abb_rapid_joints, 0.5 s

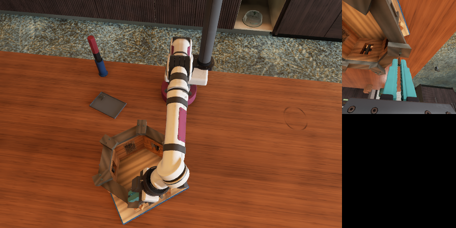R joints -3 52 48 -57 93 64, 556 -85 215, 8 -48 -87, 99 14 2, 6. Camera 707 46 936, -53 -6 -85, -12 99 0
MoveAbsJ [-3.4,52.4,48.2,-57.4,92.7,63.9], vmax, fine, tool0;
g_MoveTo 6.0;

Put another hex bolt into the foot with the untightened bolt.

MoveAbsJ [-3.6,52.3,49.1,-57.4,91.6,64.8], vmax, fine, tool0;
g_MoveTo 0.0;
